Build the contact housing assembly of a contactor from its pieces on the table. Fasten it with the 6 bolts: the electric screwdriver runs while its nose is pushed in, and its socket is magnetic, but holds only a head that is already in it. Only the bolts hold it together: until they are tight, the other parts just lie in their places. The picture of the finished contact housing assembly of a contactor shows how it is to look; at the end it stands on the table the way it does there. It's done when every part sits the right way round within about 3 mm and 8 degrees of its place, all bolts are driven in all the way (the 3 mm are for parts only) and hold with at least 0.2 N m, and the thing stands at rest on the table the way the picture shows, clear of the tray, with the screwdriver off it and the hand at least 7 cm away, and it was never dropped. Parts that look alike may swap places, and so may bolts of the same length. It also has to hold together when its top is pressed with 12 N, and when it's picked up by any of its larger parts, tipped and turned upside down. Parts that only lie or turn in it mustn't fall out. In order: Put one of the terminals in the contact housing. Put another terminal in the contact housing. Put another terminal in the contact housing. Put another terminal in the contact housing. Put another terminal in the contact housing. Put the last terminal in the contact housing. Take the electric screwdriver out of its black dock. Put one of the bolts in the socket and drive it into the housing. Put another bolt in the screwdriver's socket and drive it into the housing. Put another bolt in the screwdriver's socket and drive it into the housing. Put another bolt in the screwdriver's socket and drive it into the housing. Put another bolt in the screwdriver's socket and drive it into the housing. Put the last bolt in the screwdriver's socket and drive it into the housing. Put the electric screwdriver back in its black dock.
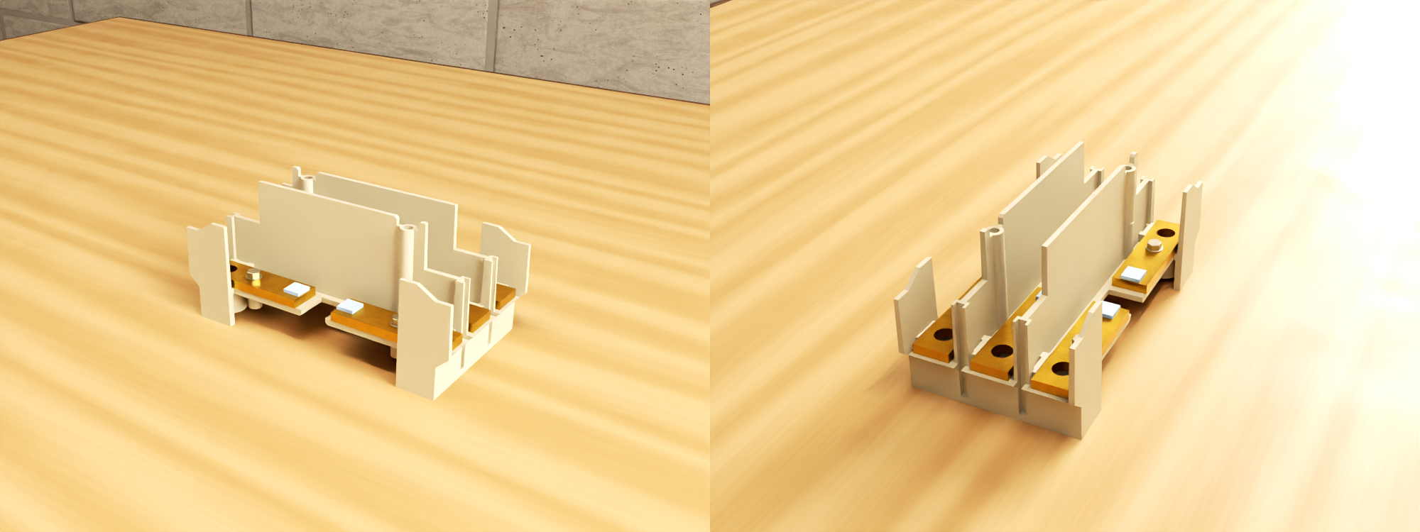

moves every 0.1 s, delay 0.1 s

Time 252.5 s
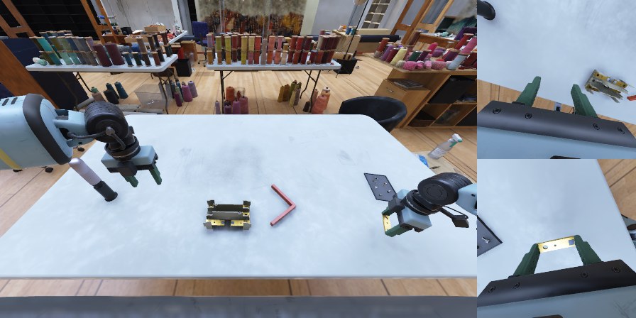C545 R627635310500600501457501410067e641546242 L427597327500600499599500512060e369530275 E500545

R448494504499480500500e494499522 L449482515500495501500
R448493504499480501500 L451484514500496500500e491499486
R448492505500480501500 L451485514500496500500
R448492505500479500500 L452484515501496501500
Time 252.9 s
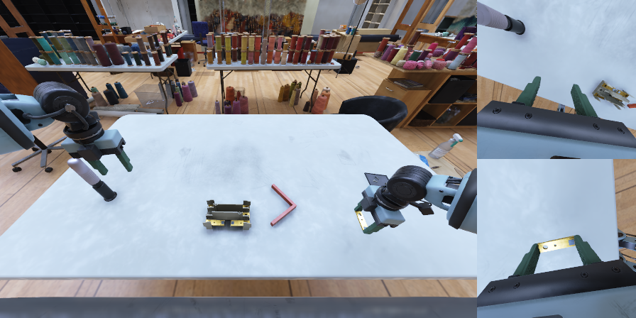C545 R604632311501600500486500401067e638545251 L405589332500600499598500519060e364529267 E500545

R449496503499479500500 L452489513500496501500
R449492504500480501500 L453487513500496500500
R449493503500480500500 L452494513500495500500
R449495504500480500500e477500536 L452503514500496501500
